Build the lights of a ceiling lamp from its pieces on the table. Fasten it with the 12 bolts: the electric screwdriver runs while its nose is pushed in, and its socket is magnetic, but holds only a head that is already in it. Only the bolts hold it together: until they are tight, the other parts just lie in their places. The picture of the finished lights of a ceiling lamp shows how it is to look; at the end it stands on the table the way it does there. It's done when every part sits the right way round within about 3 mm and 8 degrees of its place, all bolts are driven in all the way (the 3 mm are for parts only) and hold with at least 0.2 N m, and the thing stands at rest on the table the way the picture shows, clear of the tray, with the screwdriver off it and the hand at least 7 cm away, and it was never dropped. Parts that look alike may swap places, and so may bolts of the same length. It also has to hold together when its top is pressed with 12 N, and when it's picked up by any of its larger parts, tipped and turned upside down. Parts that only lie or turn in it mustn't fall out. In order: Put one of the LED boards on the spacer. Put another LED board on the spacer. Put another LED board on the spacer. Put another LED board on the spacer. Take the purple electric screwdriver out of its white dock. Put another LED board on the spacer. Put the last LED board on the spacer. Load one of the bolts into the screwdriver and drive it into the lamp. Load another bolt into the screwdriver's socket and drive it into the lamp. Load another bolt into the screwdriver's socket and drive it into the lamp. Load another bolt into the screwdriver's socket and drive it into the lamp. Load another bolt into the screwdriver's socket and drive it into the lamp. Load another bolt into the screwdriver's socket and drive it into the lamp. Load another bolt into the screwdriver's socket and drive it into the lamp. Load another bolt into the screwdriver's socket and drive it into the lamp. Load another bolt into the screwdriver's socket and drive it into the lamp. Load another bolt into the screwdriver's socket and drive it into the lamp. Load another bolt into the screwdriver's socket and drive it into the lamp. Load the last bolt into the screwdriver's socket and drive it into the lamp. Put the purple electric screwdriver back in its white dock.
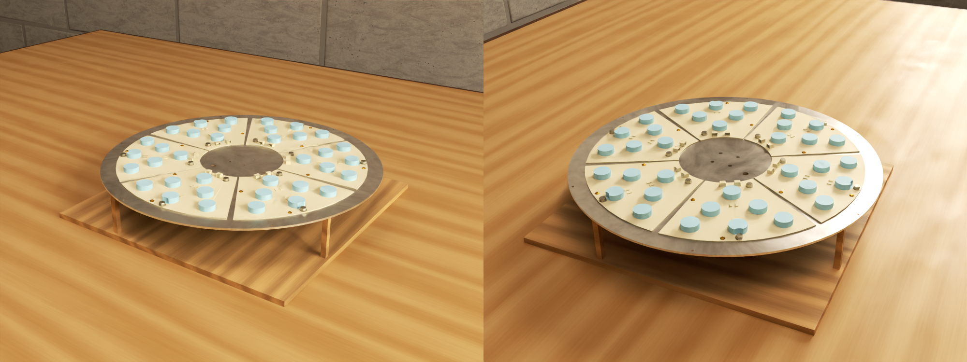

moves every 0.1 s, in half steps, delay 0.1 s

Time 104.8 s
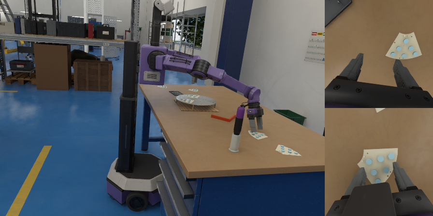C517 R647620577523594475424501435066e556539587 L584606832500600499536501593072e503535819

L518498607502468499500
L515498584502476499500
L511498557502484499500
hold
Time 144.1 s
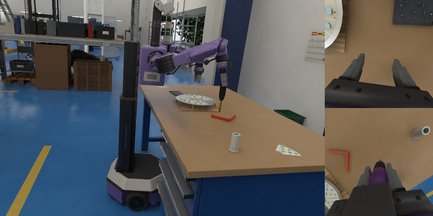C517 R591559588526596494476500403037e506531553 L582594778500600499480501598066e509525817

R489500584501480502500
R492498551
hold
hold
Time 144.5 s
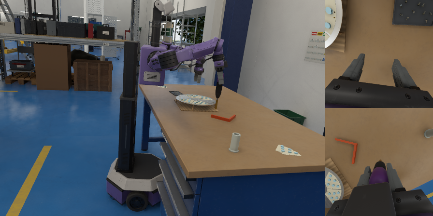C517 R590559598526597496484500401037e508527554 L582594778500600499480501598066e509525817

hold
hold
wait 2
B499500500
B492500500
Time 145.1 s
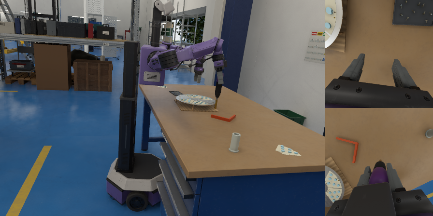C517 R590559599526597496484500401037e508527554 L582594778500600499480501598066e509525817

B481500500
B468500500
B456500500
R491494500 B446500500
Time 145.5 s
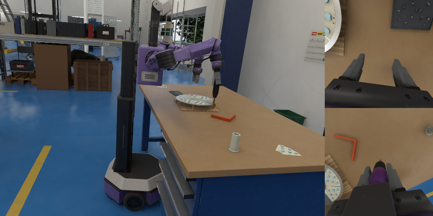C517 R584560599525597496484500401037e502527554 L576595778499600499480501598066e502525816

B438500500
B433500500
B430500500
B430500500
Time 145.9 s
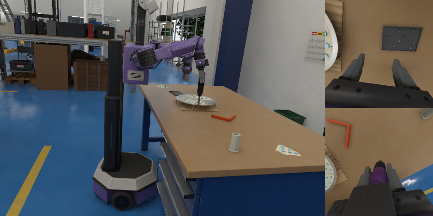C517 R560559598526597496484500401037e478527554 L552594778500600499480501598066e479525816

B432500500
B436500500
B443500500
B452500500
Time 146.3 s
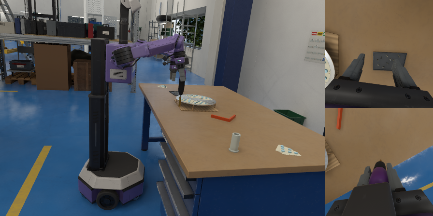C517 R532559598526596496484500401037e451527553 L524594777500600499480501598066e451525815

B463500500
B475500501
B487500500
B496500497
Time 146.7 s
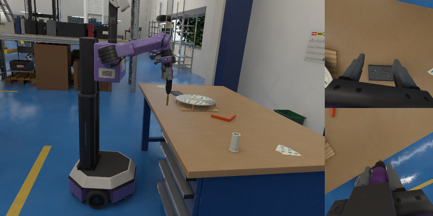C517 R515559597526596496484501401037e434527552 L507594777500600499480501598066e434525815

R499500494 L508502494500502500500e508502498 B500500491
R490498485500504500500e488524495 L514500484500504500500 B501500483
R478496473500506500500 L519498475500508500500e531484487 B501500474
R467496465500510500500 L524498463500510500500 B500500465
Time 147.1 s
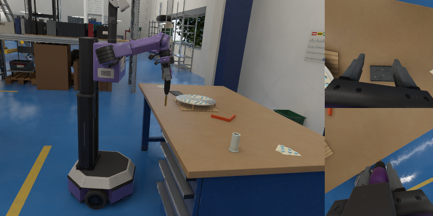C517 R512559593526597495481500402037e428529551 L511594772500600499484501599066e442525813

R465498462500510500500 L529498459500510500500 B500500458
R463500462500510500500 L528500457500510500500 B500500451
R462498465500510500500 L526500458500510500500 B500500444
R462498470500510500500 L521500458500510500500 B500500438
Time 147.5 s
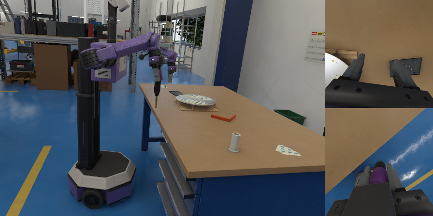C517 R495559575525596491464500407037e405535548 L525594752500600500501500600066e464520801

R461496472500510500500 L517500458499508498500 B500500432
R463498476500510500500 L513498460499508498500 B500500427
R465498479500508500500 L512498462499508498500e525494474 B500500422
R467498483500508500500 L510500466500508500500 B500500418
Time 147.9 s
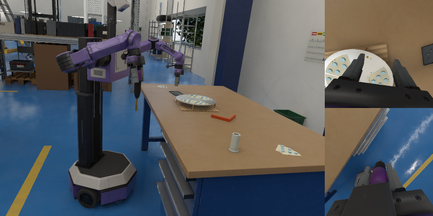C517 R470559558522596486446501416037e382540549 L536594725500600499521501598066e484518787

R469496487 L506500468500506500500 B500500414
R473496491500506500500 L504500471500506500500 B500500412
R475496495 L502498477 B500500410
R481498498500504500500e488506508 L498498483499504498500 B500500409
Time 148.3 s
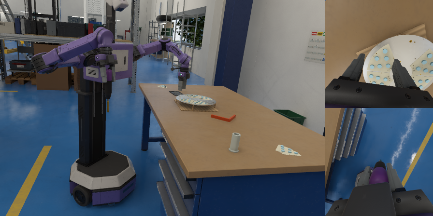C517 R429559543517596480423501436037e341545562 L542594681499600500550500587066e513516752

R487498500 L498500487e503502492 B500500409
R492498502 B500500410
R496498502 L499500498 B500500411
R501496502 L502498504 B500500412
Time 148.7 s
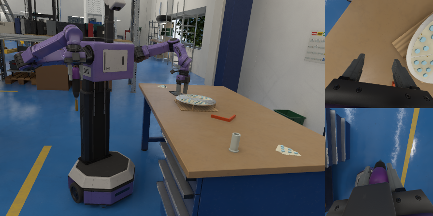C517 R395559540512596477410501456037e318546577 L537594648500600500569500573066e524516728

R505496502 L502498508 B500500415
R511496499500498500500 L504500512500498500500 B500500419
R517496498 L506500517 B500500424
R522496495500496500500 L511500521500496500500 B500500429
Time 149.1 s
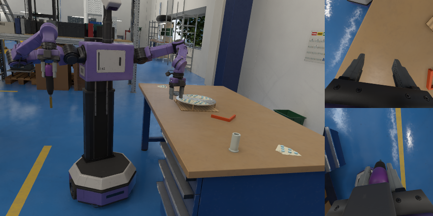C517 R358559546506597474402501481037e291545604 L524594614500600500585500552066e532517692

R528496493500494500500 L515500526500494500500 B500500434
R531496491498494501500 L518500527500494500500 B500500440
R534496487498492501500 L522500529500492500500 B500500447
R538496486500492500500 L525500532500492500500 B500500455
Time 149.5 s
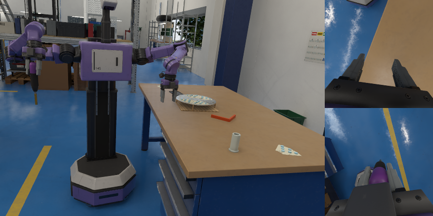C517 R339559553502597474400501495037e282543618 L513594598500600500592500540066e532518677

R540496482500492500500 L529500535500492500500 B500500462
R542498481500490500500 L530500537500490500500 B500500469
R544498480500490500500 L532500538501490502500 B500500477
R545498478500490500500 L533500539501490502500 B500500486
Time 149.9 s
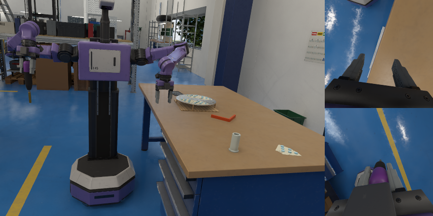C517 R330559558500597474400501502037e276537628 L507594590500600500594500533066e533519667

R546496477500490500500 L534500541500490500500
R546496477500490500500 L533502539500490500500
R542496481498490501500 L529502535500492500500
R531496487 L522500525500492500500
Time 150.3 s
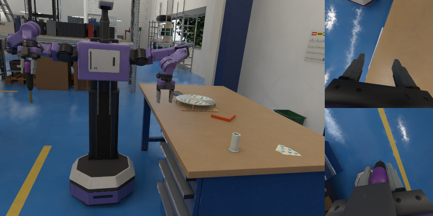C517 R334559556501597474400501499037e277531627 L509594593500600500593501536066e534523672

L513500516
R509498496500498500500 L507498510
L503500505
hold
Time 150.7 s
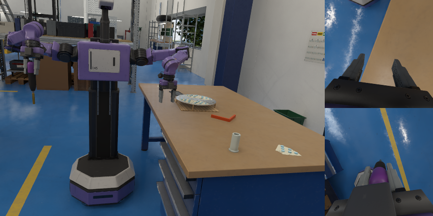C517 R338559554501596473400500496037e278528624 L512594596499600499592501539066e535526676

L501500502
R501496502
R499496503
hold
L500500500
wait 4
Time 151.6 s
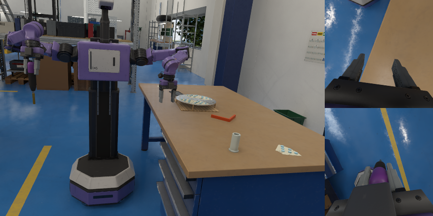C517 R338559554501596474400500496037e278528624 L512594597500600500592500539066e535526676

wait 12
B502500500
B506500500
B513500500
B520500500
B528500500
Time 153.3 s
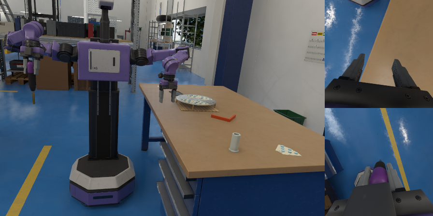C517 R338559552501596474400500496037e279528622 L513594595500600499592501539066e536526674

B534500501
B541500501
R502498499 L503500501 B546500501
L502500499 B552500500
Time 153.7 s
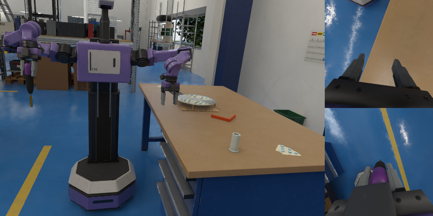C517 R342559539501596474400500496037e282528609 L516594582500600500592501539066e539526661

B557500500
B563500500
B567500501
B570500501
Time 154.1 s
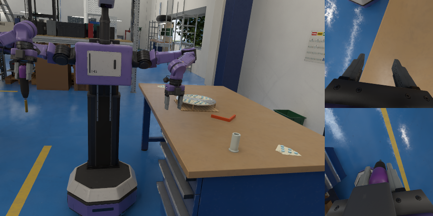C517 R347559517501596474400500496037e287528587 L521594560500600500592501539066e544526640

L501500502 B573500501
L501500502 B575500500
B577500500
B579500500
